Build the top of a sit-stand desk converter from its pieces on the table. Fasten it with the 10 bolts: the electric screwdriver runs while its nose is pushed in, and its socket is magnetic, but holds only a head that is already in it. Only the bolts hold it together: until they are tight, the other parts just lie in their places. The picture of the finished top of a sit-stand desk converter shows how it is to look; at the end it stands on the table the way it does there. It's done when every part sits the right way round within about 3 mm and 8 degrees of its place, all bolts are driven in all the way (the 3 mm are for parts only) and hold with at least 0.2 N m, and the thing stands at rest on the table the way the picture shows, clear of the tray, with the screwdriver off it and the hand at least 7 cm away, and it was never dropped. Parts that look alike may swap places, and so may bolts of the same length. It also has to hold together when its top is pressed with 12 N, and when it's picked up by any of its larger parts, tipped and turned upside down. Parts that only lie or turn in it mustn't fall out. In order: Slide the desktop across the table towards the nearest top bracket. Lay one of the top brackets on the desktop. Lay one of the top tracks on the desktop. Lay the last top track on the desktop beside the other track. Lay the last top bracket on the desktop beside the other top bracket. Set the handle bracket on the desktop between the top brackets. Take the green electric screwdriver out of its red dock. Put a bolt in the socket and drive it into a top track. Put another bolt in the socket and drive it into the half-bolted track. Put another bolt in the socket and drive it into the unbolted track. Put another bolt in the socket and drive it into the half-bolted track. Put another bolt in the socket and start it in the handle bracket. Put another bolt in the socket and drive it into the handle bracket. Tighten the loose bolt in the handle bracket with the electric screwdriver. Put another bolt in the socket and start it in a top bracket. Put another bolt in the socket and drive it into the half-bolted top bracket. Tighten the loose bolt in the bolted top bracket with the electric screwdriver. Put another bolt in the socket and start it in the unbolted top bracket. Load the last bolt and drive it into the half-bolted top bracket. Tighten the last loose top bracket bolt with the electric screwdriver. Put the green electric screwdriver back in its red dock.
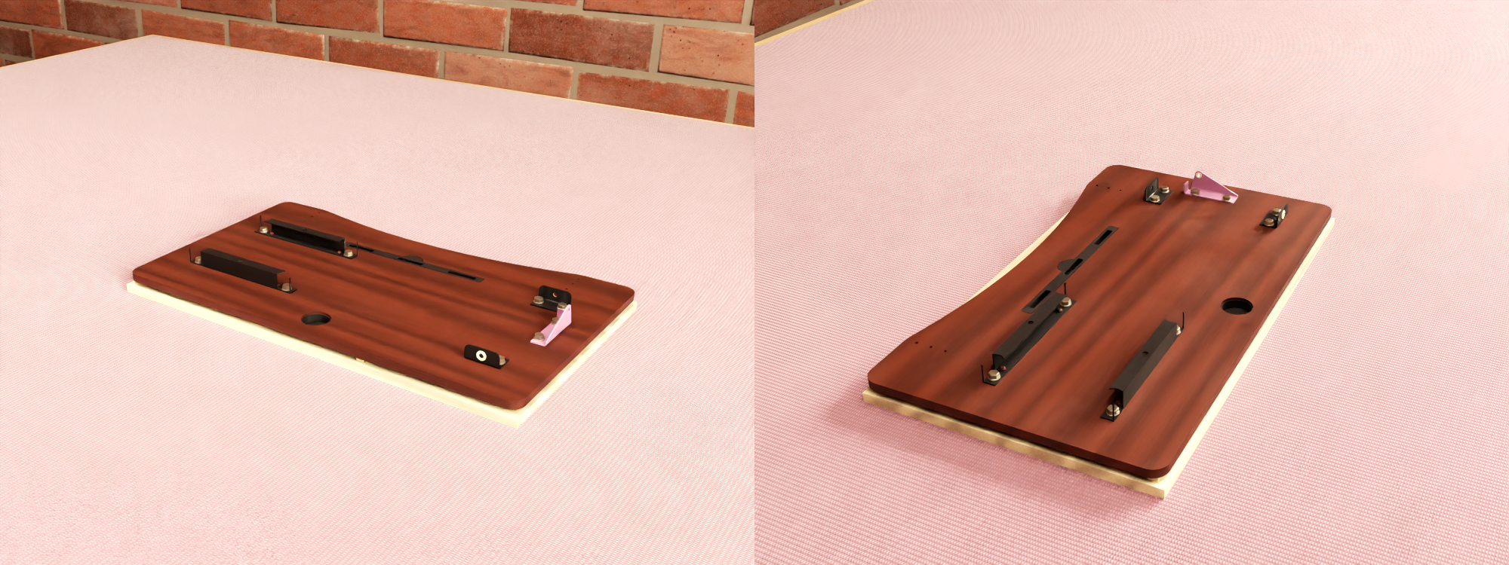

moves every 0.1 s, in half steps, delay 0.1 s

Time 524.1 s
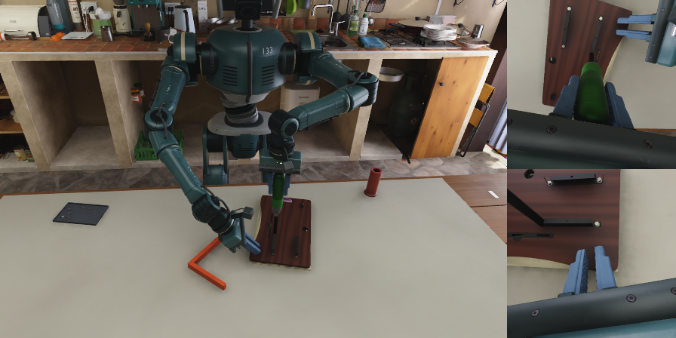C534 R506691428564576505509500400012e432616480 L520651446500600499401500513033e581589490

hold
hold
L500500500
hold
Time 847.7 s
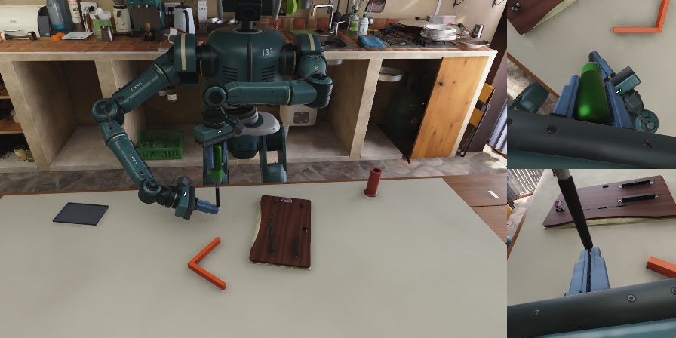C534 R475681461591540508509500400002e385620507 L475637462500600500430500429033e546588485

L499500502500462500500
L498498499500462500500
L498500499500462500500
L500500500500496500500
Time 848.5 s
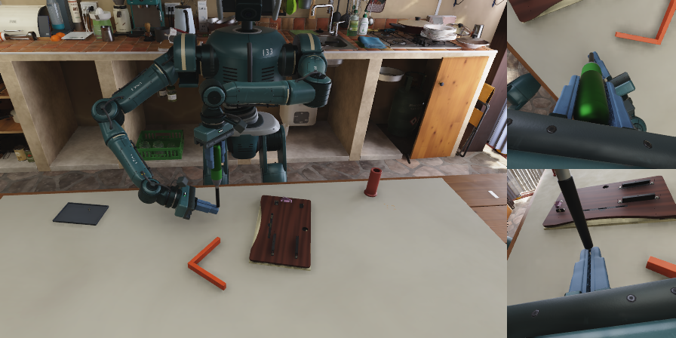C534 R475681461591540508509500400002e384620507 L475637461501600500430501429033e545588485

L502500501500594500500
L500498500500596500500
L500498500500596500500
L500498500500568500500
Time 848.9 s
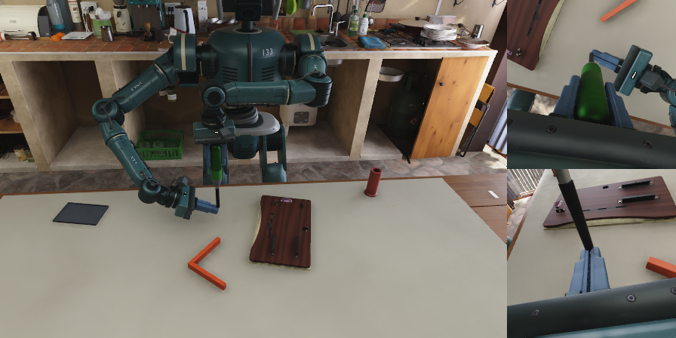C534 R475681461591540508509500400002e384620507 L475637462501600500400501500033e546588485

L500500500500516500500
L500500500500486500500
hold
L500498500500496500500
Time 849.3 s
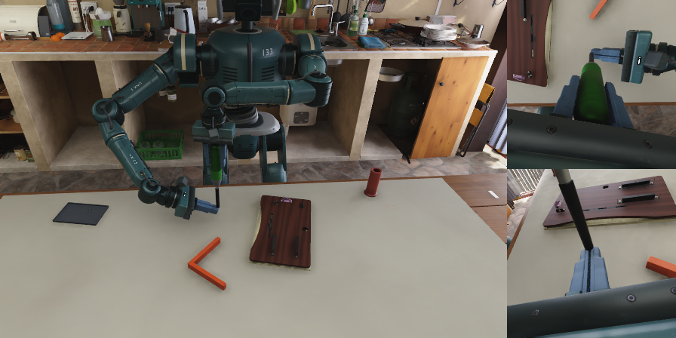C534 R475681461591540508509500400001e384620507 L475638462500600500401500514033e546588485

hold
hold
Le502482501
hold
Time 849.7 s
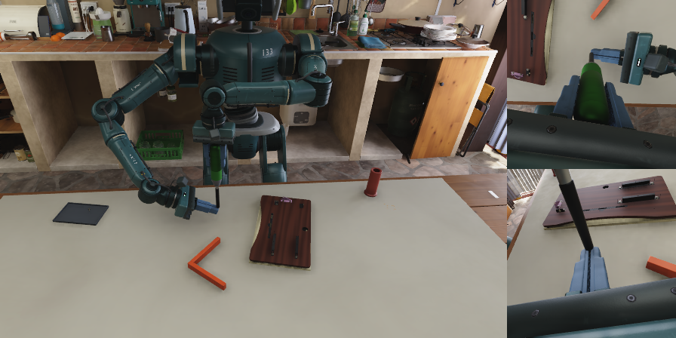C534 R475681461591540508509500400001e384620507 L475638462500600500401500512033e546588485

hold
hold
hold
hold
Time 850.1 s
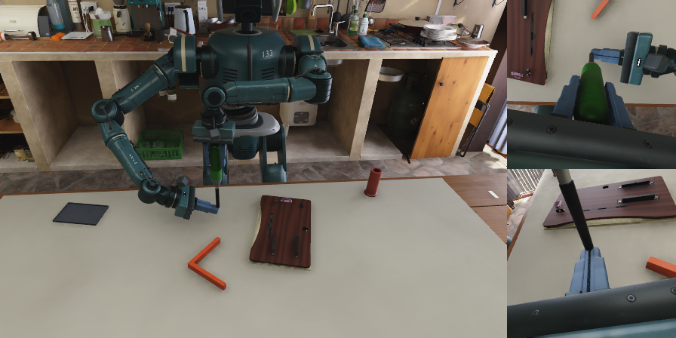C534 R475681461591540508509500400001e384620507 L475638462500600500401500512033e546586486

hold
hold
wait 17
R500502500500500500514
R500502500500500500511
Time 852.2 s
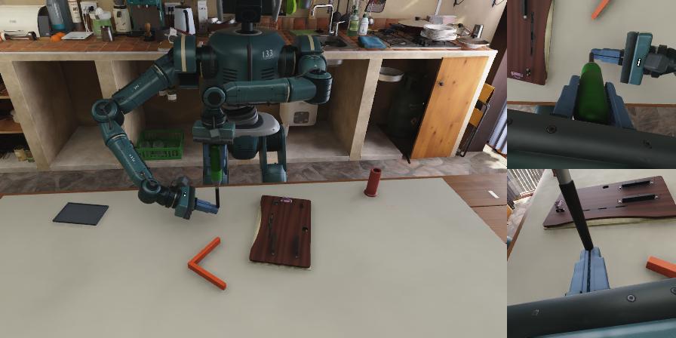C534 R475681461591540508509500400001e384621507 L475638462500600500401500512033e546586486

hold
hold
L502494501
L504482501
L516474505
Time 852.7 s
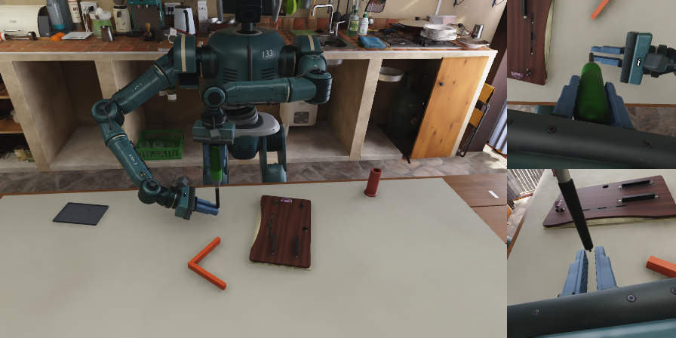C534 R475681461591540508509500400012e384621507 L475637462500600500401500512033e546586486

L545480516
R500500500499500502500 L576494525
R499502502499500504500 L590500528
R507502500500500507500 L594502531
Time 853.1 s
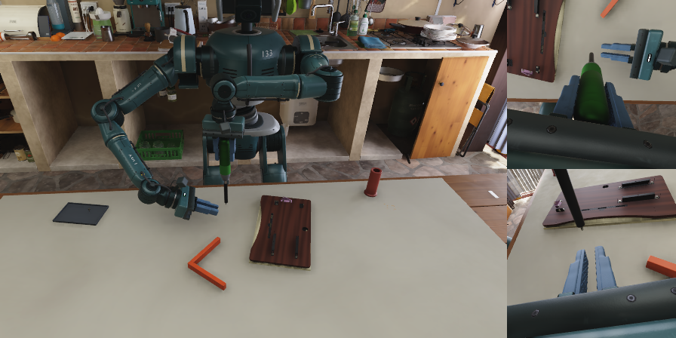C534 R475681461591540508509500400012e384621507 L484634464500600499401500512033e556584485

R540504502498500513500 L594504531
R575504502497500518500 L597506530
R594502504498500523500 L597506530
R598502504498500523500 L595504532
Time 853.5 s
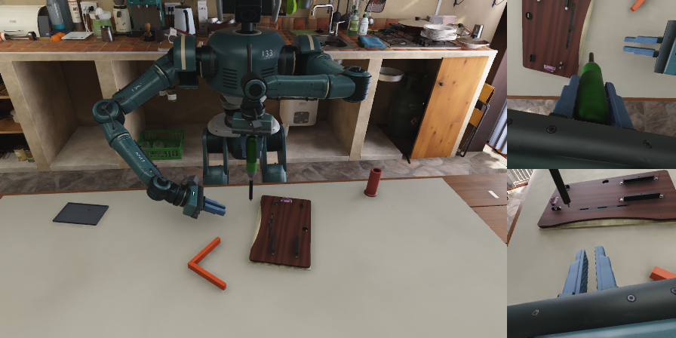C534 R485682462586550508509500400012e390618499 L507635471500600499401500512033e582585490

R600502505498502523500e573456422 L593504532
R600502505498502523500 L594504531
R601502504497500525500 L596506535
R598504504497500525500 L595508536
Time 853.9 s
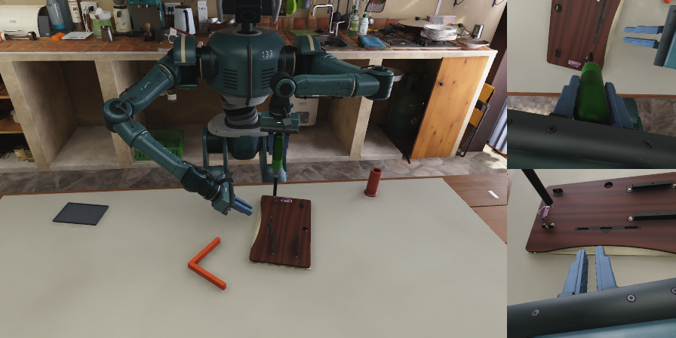C534 R504683463578562507508500400012e403611487 L524636477500600499401500512033e596587498

R591504504498500523500 L590508533
R578508505498502520500 L577510523
R552526503498502513500 L548524515
R528538503498500506500 L523532506
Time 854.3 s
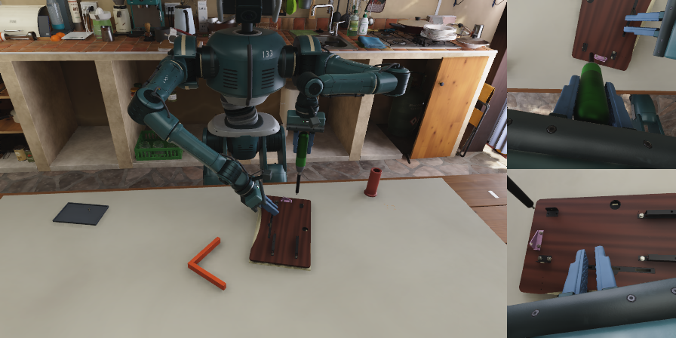C534 R526684464566575505509500400012e433597475 L544639484500600499401500512033e614590514

R509534501 L504524501
R502522501 L501512498
R500512500 L500504500
R498506499
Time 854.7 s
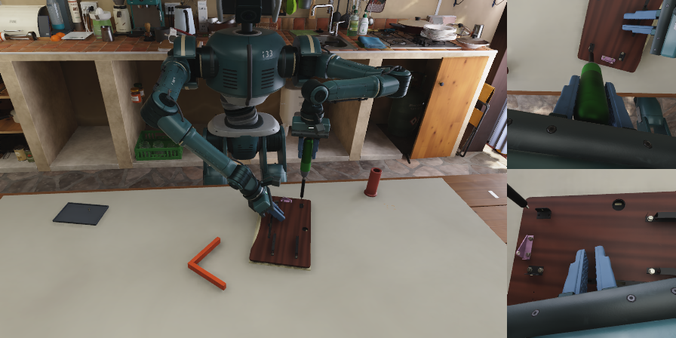C534 R528691464565576505509499400012e436601475 L546644484500600500401500512033e614591514

hold
hold
hold
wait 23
L501498496
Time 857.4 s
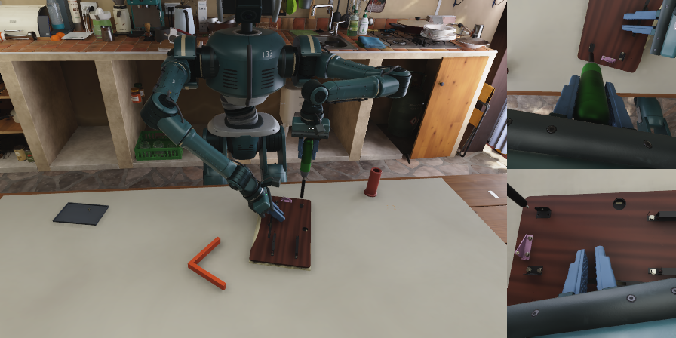C534 R528691464565576505509499400012e435602475 L546644484500600500401500512033e614592514

L499500492
L498502489
L499502487
L501500488
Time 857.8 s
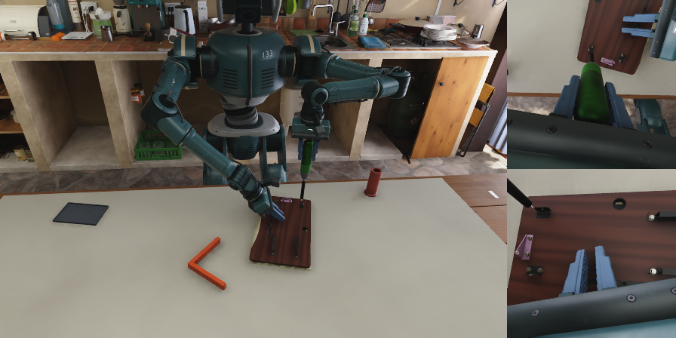C534 R528691464565576505509499400012e435602475 L546645482500600500401500512033e614592514

L501500488
L501502491e498494499
L500506493
L499508494
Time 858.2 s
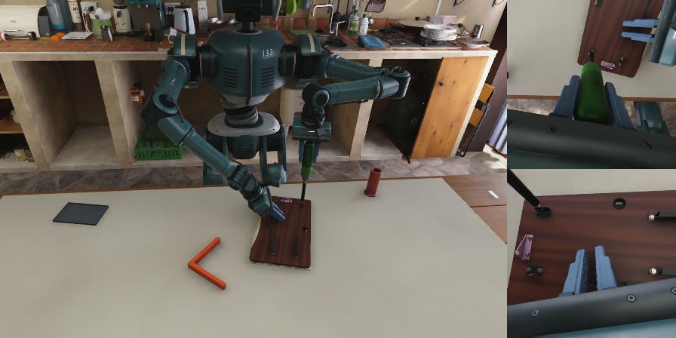C534 R528691464565576505509500400012e435602476 L546645481500600500401500512033e613592513

L500510497
L500508497
R498504499 L498508499
L498508499
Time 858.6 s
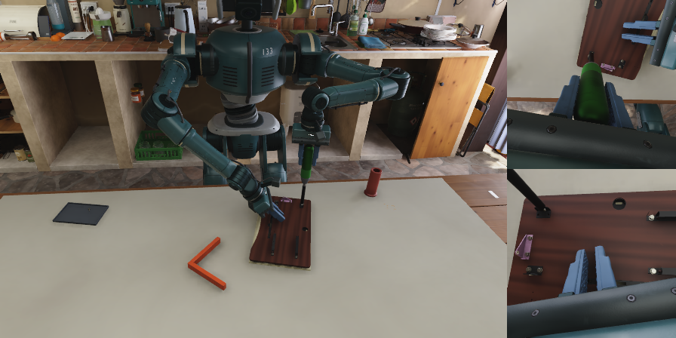C534 R528691464565576505509499400012e435602476 L546648480500600500401500512033e613592513

L501508498
L501508498
L501506498
L498504499
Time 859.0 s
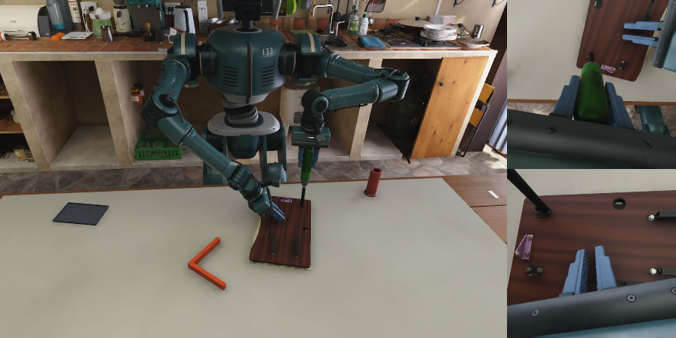C534 R528691464565576505509499400012e435602476 L546650480500600500401500512033e613593513

R500500500500500500500 L500498500
hold
hold
hold
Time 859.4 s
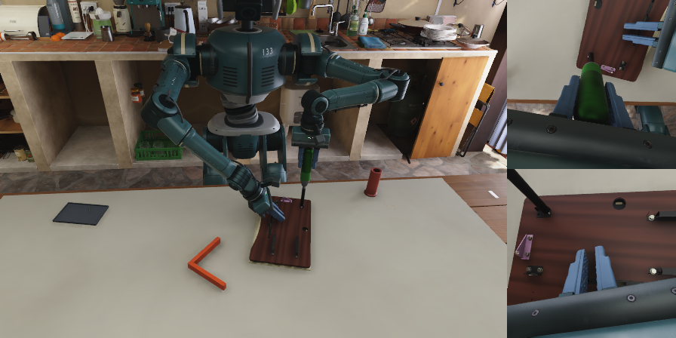C534 R528691464565576505509500400012e435602476 L546650480500600500401500512033e613593513

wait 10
L498500503
L496502502
L497502498
L501502496
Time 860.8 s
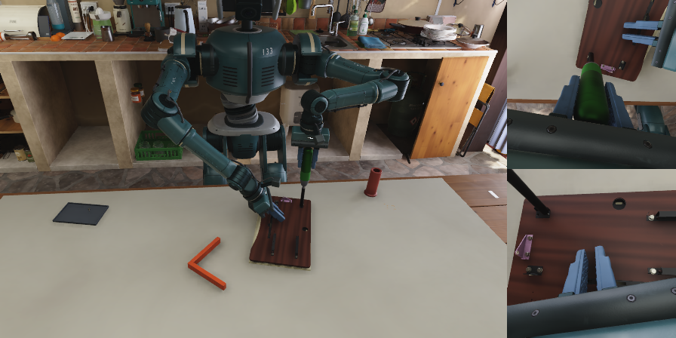C534 R528691464565576505509499400012e435602476 L545650480500600500401500512033e612594512

L502502497
L504502501
L503502502
L502502504
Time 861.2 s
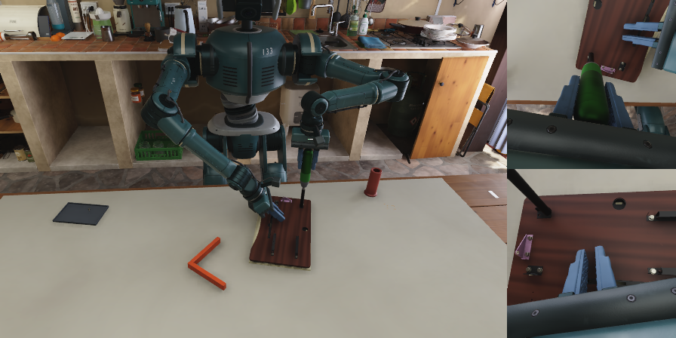C534 R528691464565576505509499400012e435602476 L546651479500600500401500512033e613594513

hold
L499502504
L496502502
hold
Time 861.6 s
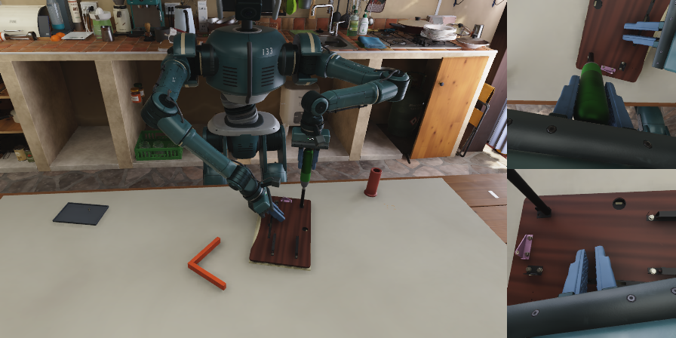C534 R528691464565576505509499400012e435602476 L546651480500600499401500512033e613594513

L498502496
hold
L502500497
hold
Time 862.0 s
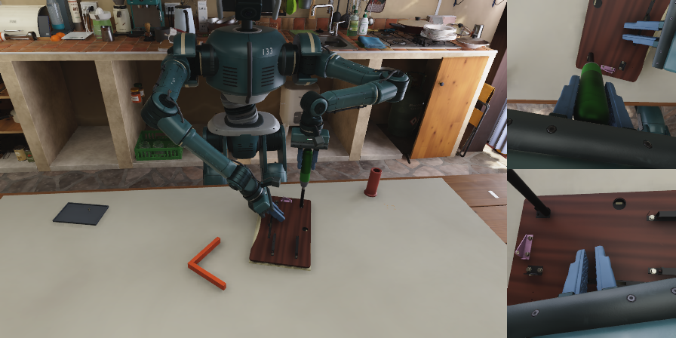C534 R528691464565576505509499400012e435602476 L545651480501600500401500512033e613594512

L502500501
hold
L500500500
hold
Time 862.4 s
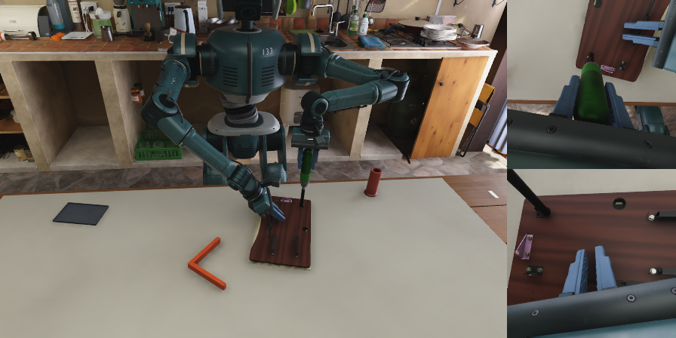C534 R528691464565576505509499400012e435602476 L546651480500600500401500512033e613594513

hold
hold
Le495558506
hold
hold
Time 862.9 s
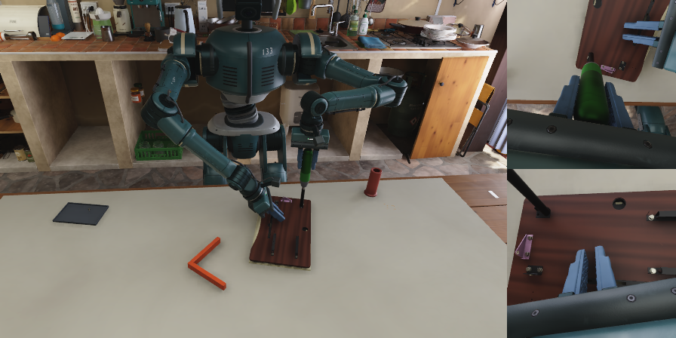C534 R528691464565576505509499400012e435602476 L545651480500600500401500512033e612598513

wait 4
L500502500
hold
L501504498
L500506500
L500508500
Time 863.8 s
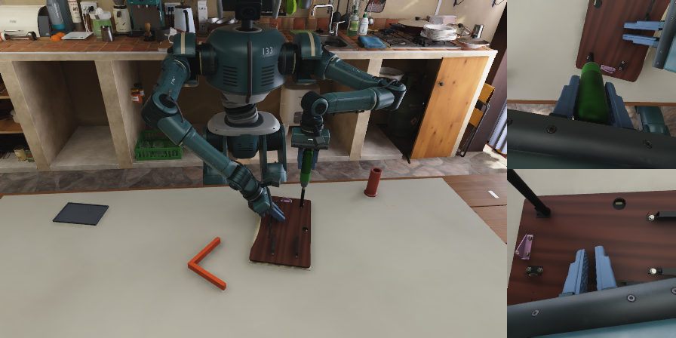C534 R528691464565576505509499400012e435602476 L546651480500600500401500512033e612601514

hold
hold
hold
hold
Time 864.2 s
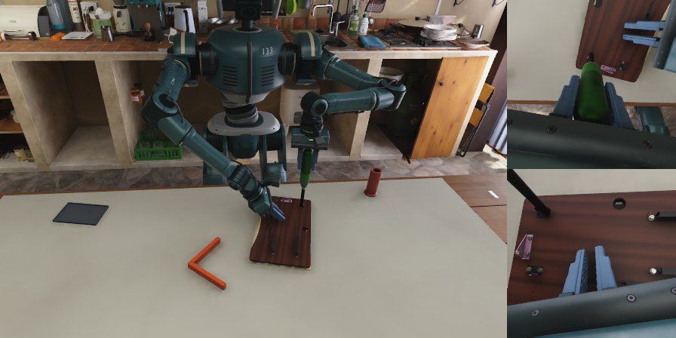C534 R528691464565576505509499400012e435602476 L545651480500600500401500512033e612601514

hold
hold
hold
hold
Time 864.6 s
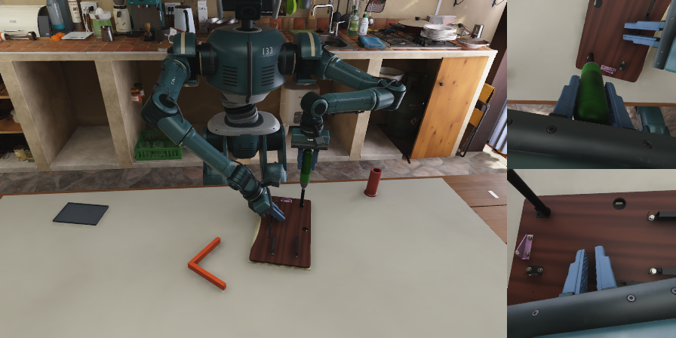C534 R528691464565576505509499400012e435602476 L545651480500600500401500512033e612601514

hold
hold
hold
hold
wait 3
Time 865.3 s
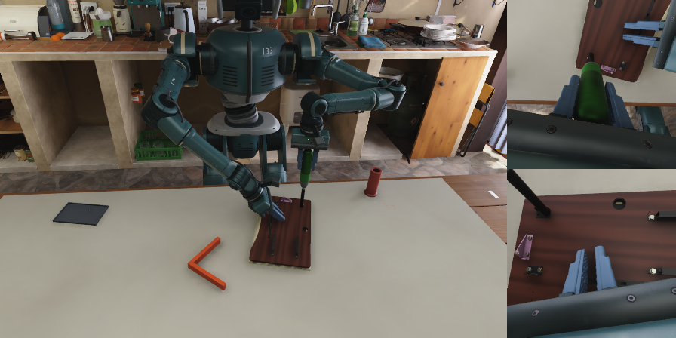C534 R528691464565576505509499400012e435602476 L545651480500600500401500512033e612601514

hold
hold
hold
hold
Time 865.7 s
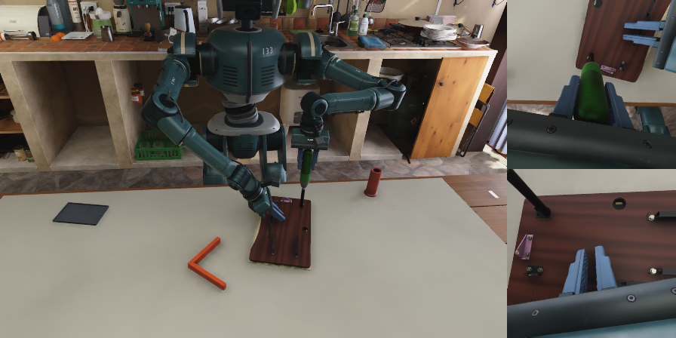C534 R528691464565576505509499400012e435602476 L545651480500600500401500512033e612601514

hold
hold
hold
hold
hold
